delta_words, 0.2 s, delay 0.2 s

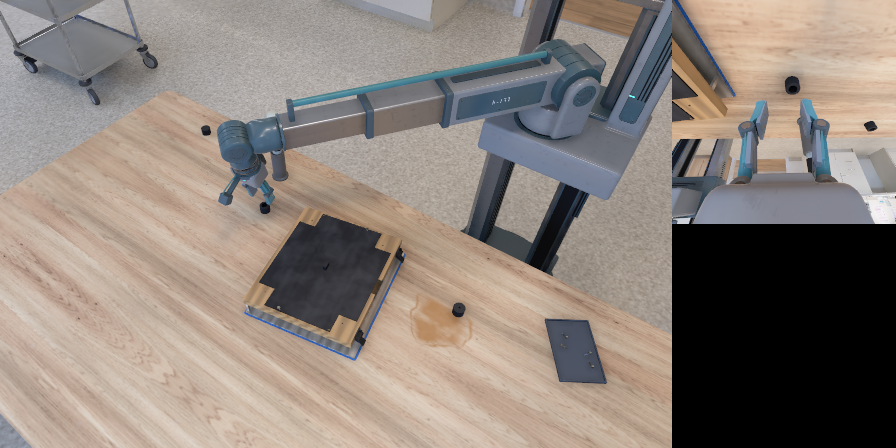R -207 936 910, 10 97 24, -87 -3 50, 42. Base. Camera 1032, -1 76 65, 100 2 0

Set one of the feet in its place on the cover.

R left 5 down 17 away 18 tipnear 4 cw 23 tipleft 2 B500500500
